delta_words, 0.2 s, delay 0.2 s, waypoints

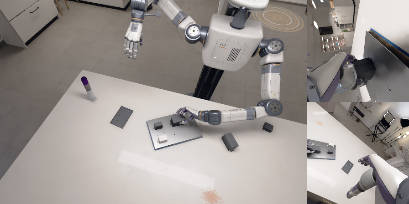R -73 615 757, 0 100 0, -29 0 -96, 96, tips 15 -12 123, 21 106 124, 4 106 125, -13 107 122, -28 104 102. L 184 961 525, -78 58 -24, 28 -1 -96, 39, tips 15 -19 124, 23 -73 125, 6 -73 125, -10 -43 56, -22 -42 51. Base. Camera 1784, 2 83 56, 100 -2 0

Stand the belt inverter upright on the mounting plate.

R right 0 L down 2 tipaway 0 open 9t500506500i500494500m500494500r500500500l501501501 B500499500
